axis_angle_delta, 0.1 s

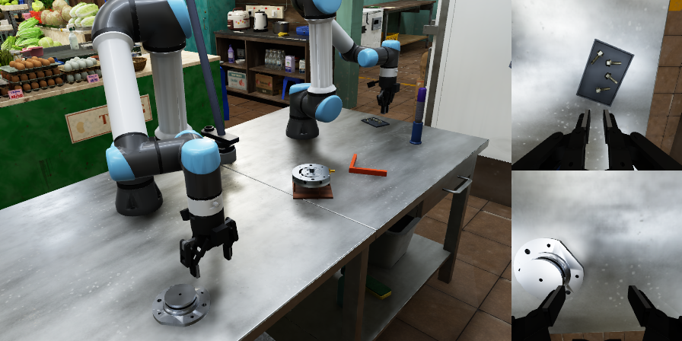R 549 -507 70, -1 0 -100, 5 100 0, 84. L 287 739 86, 0 0 -100, 0 100 0, 19. Camera 1184 -959 673, -65 62 -43, 70 71 -4

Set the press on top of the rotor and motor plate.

right position: -0.1 -2.4 -0.2
left position: 0.0 0.0 0.0
